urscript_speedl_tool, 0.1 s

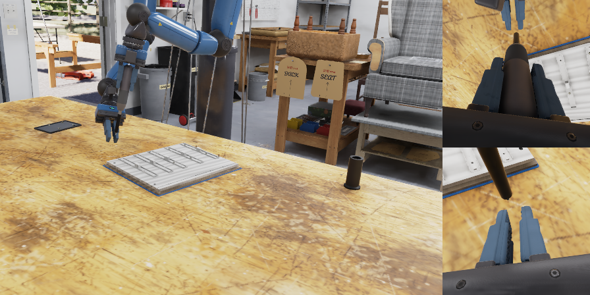R -345 435 1346, 24 59 -77, -88 -21 -43, 14. L -297 258 1344, -19 98 -11, 96 21 19, 31. Base. Camera 1244, 2 32 95, 100 -5 0

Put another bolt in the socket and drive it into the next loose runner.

speedl(in_tool([-0.104, 0.074, -0.115, 0.10, -0.50, -0.05]), a=5) # right
rq_move(216) # right
speedl(in_tool([-0.023, 0.025, -0.033, -0.06, 0.03, 0.30]), a=5) # left
rq_move(255) # left
set_base([0.000, 0.000, 0.00])
